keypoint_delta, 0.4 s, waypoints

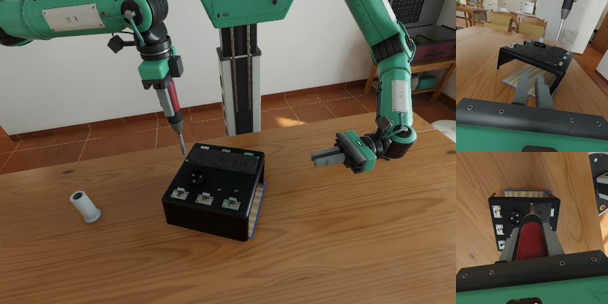R -160 306 511, 1 100 0, 10 0 100, 36. L 193 463 460, -98 9 -16, -16 0 99, 11. Camera 624, -5 67 74, 100 8 0

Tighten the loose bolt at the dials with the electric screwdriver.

R501516499504500535497500464 L500500500
